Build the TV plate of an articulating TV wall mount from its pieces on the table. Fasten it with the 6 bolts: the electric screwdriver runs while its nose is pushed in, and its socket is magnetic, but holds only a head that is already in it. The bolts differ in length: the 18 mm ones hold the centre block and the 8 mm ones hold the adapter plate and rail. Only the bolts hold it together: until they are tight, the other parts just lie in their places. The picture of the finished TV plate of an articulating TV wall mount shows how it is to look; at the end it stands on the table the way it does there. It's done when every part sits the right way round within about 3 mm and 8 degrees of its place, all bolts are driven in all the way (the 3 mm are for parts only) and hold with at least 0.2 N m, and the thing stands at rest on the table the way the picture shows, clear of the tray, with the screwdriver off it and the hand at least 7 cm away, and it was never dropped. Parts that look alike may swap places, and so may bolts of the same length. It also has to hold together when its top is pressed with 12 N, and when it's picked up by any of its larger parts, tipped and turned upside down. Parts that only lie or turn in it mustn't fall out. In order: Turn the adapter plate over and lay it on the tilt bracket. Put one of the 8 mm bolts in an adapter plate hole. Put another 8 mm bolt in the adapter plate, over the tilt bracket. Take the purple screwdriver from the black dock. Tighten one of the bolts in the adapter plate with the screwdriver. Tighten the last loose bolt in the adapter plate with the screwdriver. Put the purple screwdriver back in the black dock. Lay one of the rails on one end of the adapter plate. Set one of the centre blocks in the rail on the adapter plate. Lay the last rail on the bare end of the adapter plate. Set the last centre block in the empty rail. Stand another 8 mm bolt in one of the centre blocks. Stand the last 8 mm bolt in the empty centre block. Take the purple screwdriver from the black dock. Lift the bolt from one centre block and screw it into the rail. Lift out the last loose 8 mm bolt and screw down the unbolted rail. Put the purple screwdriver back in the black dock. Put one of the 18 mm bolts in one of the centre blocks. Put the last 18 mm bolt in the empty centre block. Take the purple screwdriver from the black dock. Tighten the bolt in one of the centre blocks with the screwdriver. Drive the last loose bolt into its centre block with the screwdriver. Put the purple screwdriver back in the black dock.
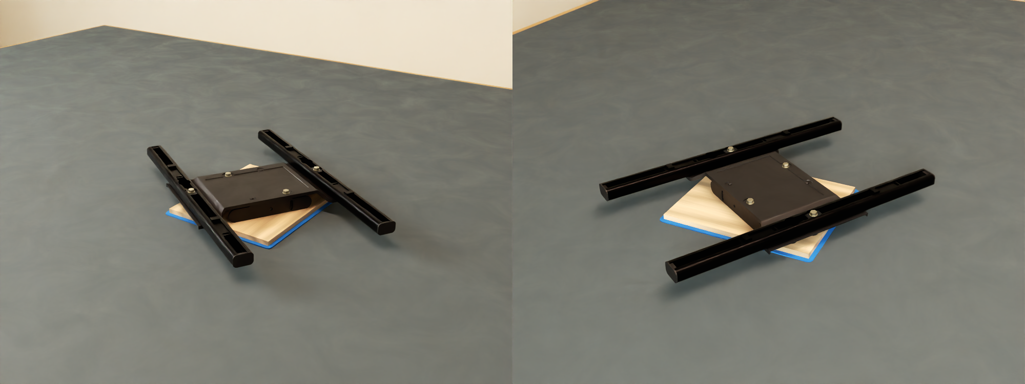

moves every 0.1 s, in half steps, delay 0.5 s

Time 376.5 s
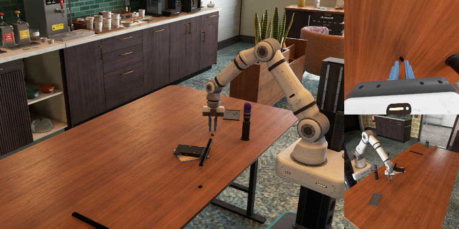C523 R554725728500599483600500501015e608607693

R499510498507484503500
R499514498
R500514500
hold
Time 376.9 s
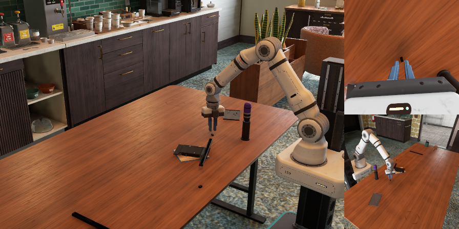C523 R554725728502600496595500533015e609604689

hold
hold
hold
hold
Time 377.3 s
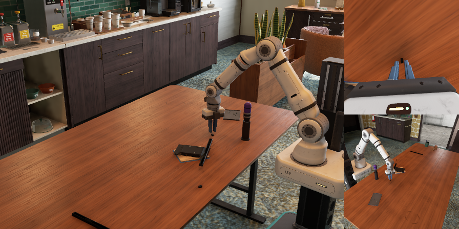C523 R554727728500600500591500542015e608605689

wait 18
R500504500
R500506500
R500510500
R501512502
R501512502
R500508500
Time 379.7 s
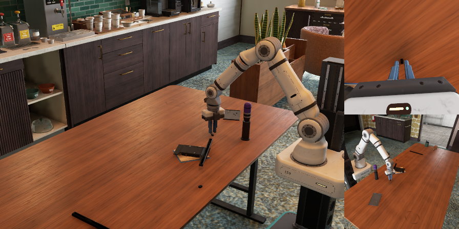C523 R554727728500600500591500541015e608605689

R500504500
R500502500
hold
hold
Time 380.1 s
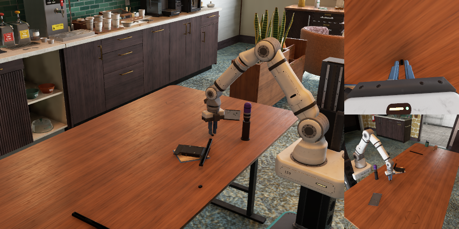C523 R554729728500600500591500541015e608606690

hold
hold
hold
hold
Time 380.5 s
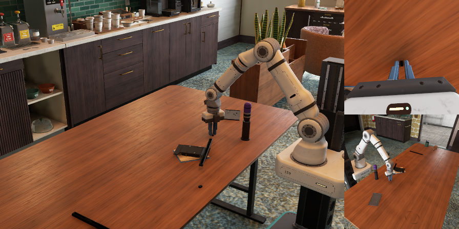C523 R554731728500600500591500541015e607606690

R500500500500500500485
hold
hold
hold
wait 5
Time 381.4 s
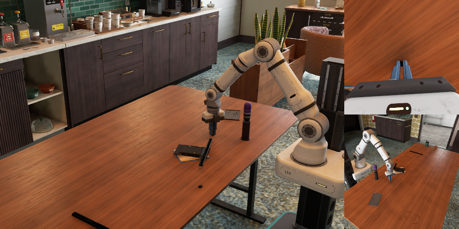C523 R554731728500600500591500541007e607606690

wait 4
R500496500
R500486500
R499476498500498500500
R498468494500494500500
R495468489500486500500
R494476480500474500500
R492486471500462500500
R493488461500454500500
R492486457500448500500
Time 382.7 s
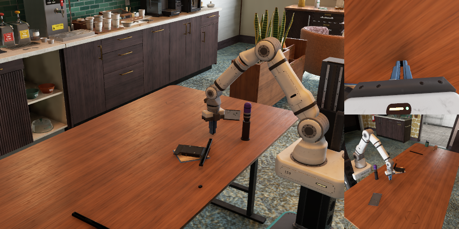C523 R554727728500600500590500543007e609604689

R491486455500446500500
R489486456499446498500
R492486457497446499500
R492488457498444501500
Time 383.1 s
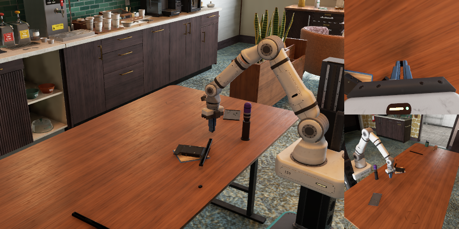C523 R552723724500600500580500560007e610603686

R492488457500444500500
R491488455500446500500
R491488455500446500500
R494488456500446500500
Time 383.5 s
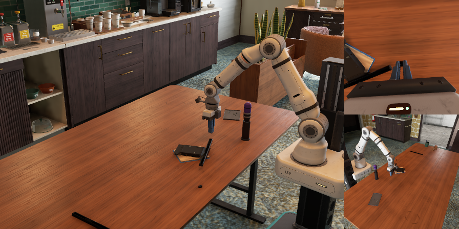C523 R550720715501600500553500585007e611600681

R494490456500446500500
R494494456500446500500
R491496455500446500500
R490498454500446500500
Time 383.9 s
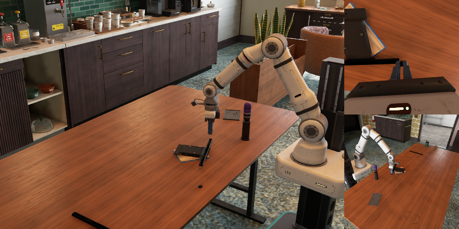C523 R549718706500600500516500599007e611598676

R489498456497444499500
R492498457497444499500
R492498457500446500500
R491500455501446502500
